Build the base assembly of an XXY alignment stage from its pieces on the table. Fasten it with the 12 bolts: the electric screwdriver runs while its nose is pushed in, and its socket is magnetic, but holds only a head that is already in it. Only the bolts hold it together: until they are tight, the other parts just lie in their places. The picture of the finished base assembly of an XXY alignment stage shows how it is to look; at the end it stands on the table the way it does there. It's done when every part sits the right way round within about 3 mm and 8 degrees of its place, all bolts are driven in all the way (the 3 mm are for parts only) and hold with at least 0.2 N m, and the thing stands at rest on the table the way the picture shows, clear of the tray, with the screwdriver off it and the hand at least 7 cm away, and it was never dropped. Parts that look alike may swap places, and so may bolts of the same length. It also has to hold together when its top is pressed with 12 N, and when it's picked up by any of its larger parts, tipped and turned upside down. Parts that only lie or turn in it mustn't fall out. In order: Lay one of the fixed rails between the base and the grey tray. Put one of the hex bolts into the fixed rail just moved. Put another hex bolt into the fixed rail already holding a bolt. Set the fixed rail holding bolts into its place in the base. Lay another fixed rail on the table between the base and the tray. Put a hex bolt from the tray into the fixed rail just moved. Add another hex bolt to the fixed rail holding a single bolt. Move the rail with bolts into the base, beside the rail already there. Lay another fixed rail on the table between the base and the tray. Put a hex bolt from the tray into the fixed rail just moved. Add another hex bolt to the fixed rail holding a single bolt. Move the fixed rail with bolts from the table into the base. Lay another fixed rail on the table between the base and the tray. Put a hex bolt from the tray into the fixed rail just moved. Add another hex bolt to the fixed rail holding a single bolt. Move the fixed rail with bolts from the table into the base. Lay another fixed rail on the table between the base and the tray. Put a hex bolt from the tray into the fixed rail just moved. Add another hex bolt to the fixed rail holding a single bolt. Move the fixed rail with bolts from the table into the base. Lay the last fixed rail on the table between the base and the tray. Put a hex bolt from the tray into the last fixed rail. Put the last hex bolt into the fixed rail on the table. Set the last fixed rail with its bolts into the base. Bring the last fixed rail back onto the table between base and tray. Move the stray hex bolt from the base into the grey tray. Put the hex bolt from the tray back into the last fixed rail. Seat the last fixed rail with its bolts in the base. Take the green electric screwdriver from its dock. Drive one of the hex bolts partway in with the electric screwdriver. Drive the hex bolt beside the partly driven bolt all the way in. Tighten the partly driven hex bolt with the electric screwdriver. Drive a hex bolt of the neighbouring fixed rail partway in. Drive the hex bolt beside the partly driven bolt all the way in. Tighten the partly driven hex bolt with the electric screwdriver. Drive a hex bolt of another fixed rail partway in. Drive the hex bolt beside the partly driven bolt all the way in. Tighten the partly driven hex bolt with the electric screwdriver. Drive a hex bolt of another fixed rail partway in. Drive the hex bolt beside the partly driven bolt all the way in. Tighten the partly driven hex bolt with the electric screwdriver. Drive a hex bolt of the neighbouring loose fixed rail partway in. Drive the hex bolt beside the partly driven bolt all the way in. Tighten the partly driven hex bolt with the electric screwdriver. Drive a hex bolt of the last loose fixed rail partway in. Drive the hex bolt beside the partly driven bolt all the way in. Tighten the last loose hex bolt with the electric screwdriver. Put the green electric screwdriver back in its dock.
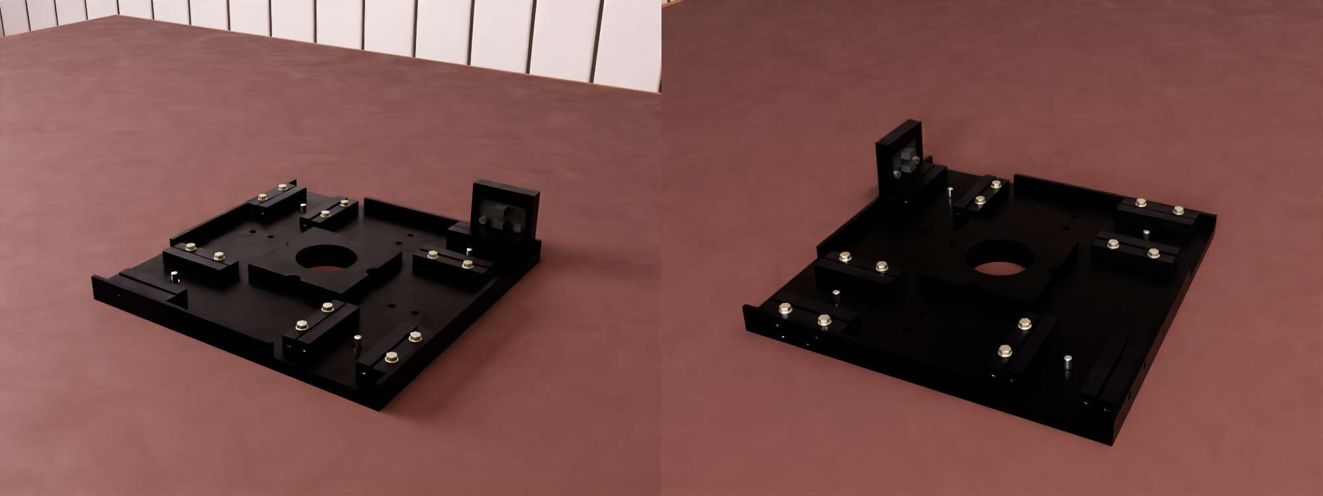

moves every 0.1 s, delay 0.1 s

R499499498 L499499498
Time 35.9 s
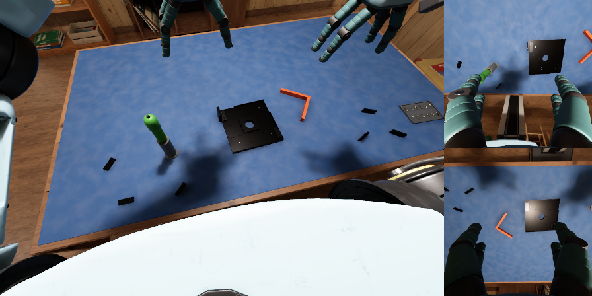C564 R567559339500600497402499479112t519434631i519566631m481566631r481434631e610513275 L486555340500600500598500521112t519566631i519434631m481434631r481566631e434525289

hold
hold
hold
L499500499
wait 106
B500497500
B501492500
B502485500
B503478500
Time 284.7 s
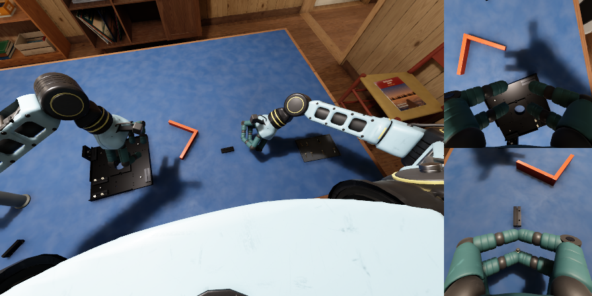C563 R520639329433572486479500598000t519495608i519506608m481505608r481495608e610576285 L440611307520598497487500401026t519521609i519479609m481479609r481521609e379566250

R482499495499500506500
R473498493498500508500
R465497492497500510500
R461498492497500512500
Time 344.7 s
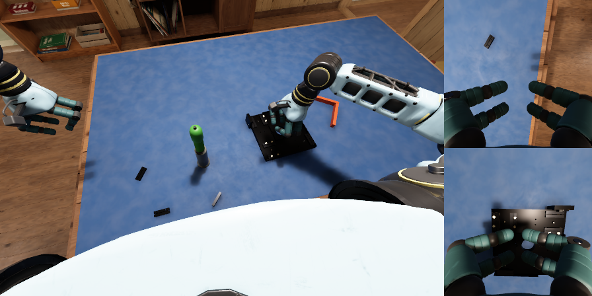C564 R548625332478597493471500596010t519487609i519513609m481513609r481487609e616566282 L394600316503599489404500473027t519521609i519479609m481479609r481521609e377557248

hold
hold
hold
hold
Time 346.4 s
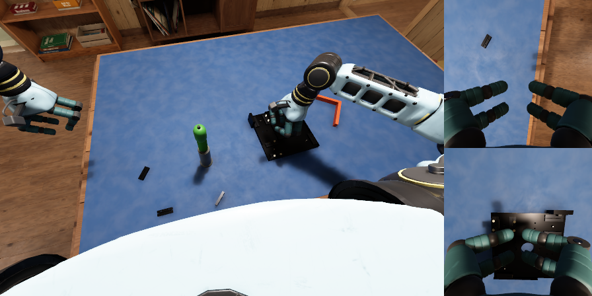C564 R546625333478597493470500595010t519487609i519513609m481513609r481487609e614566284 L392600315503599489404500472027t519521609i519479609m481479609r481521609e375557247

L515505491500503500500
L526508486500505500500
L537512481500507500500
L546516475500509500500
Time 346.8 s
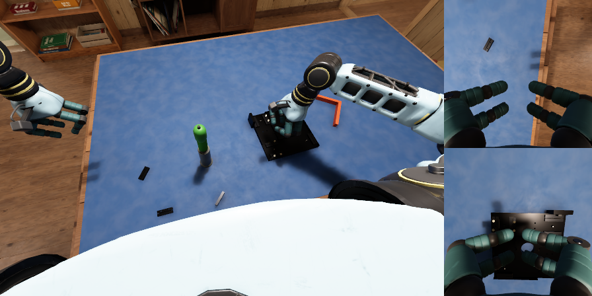C564 R546625333478597493470500595010t519487609i519513609m481513609r481487609e614566284 L397602313503599489403500475027t519521609i519479609m481479609r481521609e375557246

L552518472500510500500
L556520470500511499500
L558520469500511499500
L559521469499511499500
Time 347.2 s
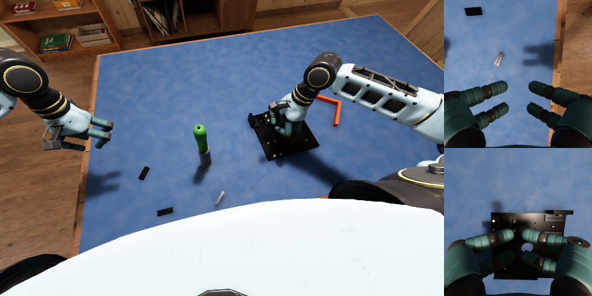C564 R546625333478597493470500595010t519487609i519513609m481513609r481487609e614566284 L415609304500599489401499487027t519521609i519479609m481479609r481521609e375560245

L559520469499511499500
L559520470499512499500
L558520470500512499500
L557521470500512499500e514518523
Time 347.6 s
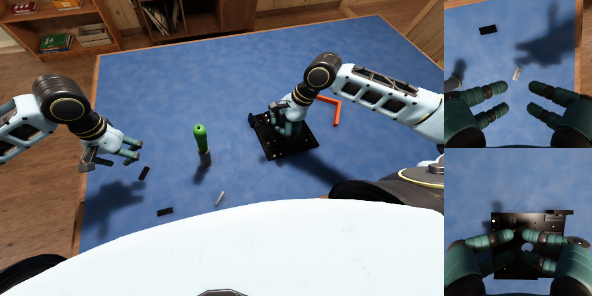C564 R546625333478597493470500595010t519487609i519513609m481513609r481487609e614566284 L431614296499599488400499498027t519521609i519479609m481479609r481521609e376564248

L557521469500511499500
L557521468500511499500
L558520469500511499500
L559520470500511499500
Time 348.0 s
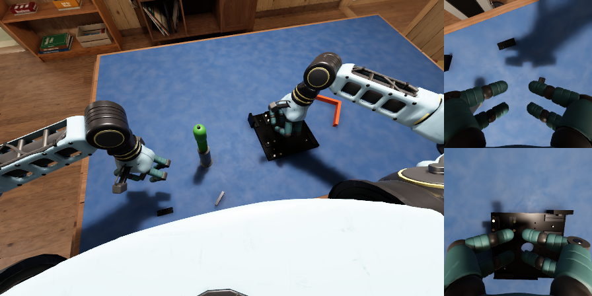C564 R546626333478597493470500595010t519487609i519513609m481513609r481487609e614566284 L450622286498599489401499511027t519521609i519479609m481479609r481521609e383572258

L560519473500511499500
L562518475500511499500
L563517479500511499500
L563516484500511499500
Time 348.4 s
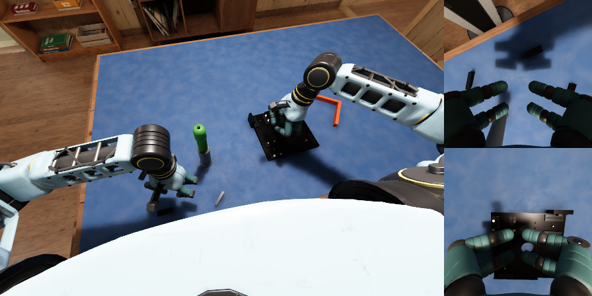C564 R546626333478597493470500595010t519487609i519513609m481513609r481487609e614566284 L469628278496599489403499523027t519521609i519479609m481479609r481521609e397581269

L563516488500511499500
L564515492500511499500
L564515494500511499500
L565515495501511499500
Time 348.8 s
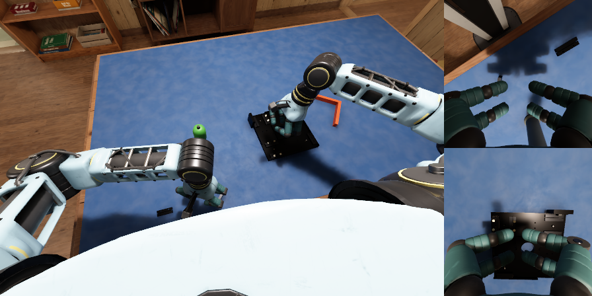C564 R546626333478597493470500595010t519487609i519513609m481513609r481487609e614566284 L489633275495599489406499534027t519521609i519479609m481479609r481521609e416587278

L564516495501511499500
L564516496501511499500
L560516496501510499500
L552517496501509499500
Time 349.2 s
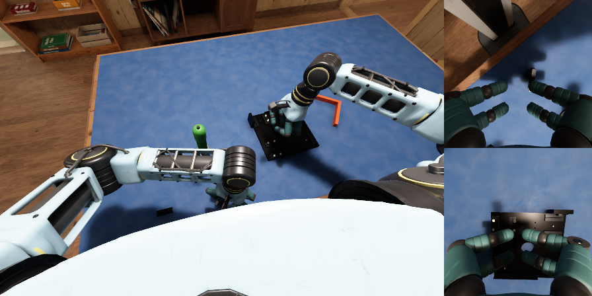C564 R546626333478597493470500595010t519487609i519513609m481513609r481487609e614566284 L509638274493599489411499545027t519521609i519479609m481479609r481521609e436590282

L541517497501507498500
L527516497
L516512498500503499500
L507508499
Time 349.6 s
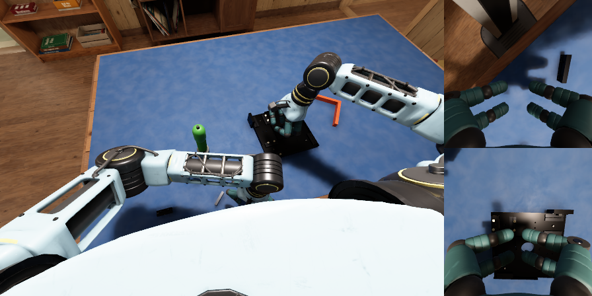C564 R545626333478597493470500595010t519487609i519513609m481513609r481487609e613566284 L519643273493599490414499551027t519521609i519479609m481479609r481521609e446590281

hold
hold
hold
hold
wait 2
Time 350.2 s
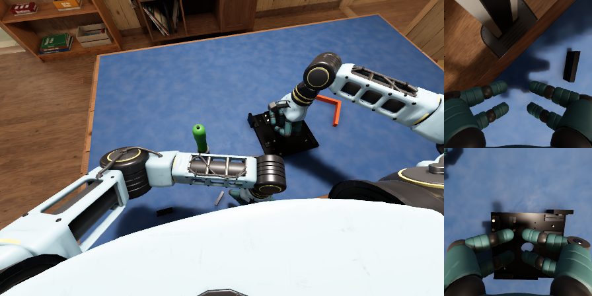C564 R546626333478597493470500595010t519487609i519513609m481513609r481487609e613566284 L520644273493599490414499551027t519521609i519479609m481479609r481521609e447591280

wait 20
Lt500495500i500505500m500505500r500495500
L496499499
L491498498t500499499i500501499m500501499r500498499
L481498498500499499500t500496498i500506497m500506497r500494497
L471498497t500493496i500510494m500510494r500490494
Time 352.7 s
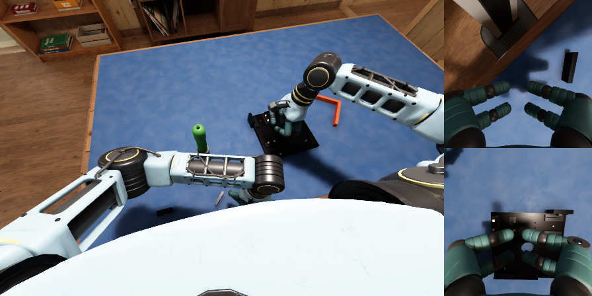C564 R546626333478597493470500595010t519487609i519513609m481513609r481487609e613566284 L518644273494599490414500551019t519518608i519483608m481483608r481517608e445591281

L463498497t500492495i500512493m500512493r500488493
L459497496t500501501i500498502m500498502r500503502
L457497497i500494505m500494505
L457498497500499501500t500505503r500508505
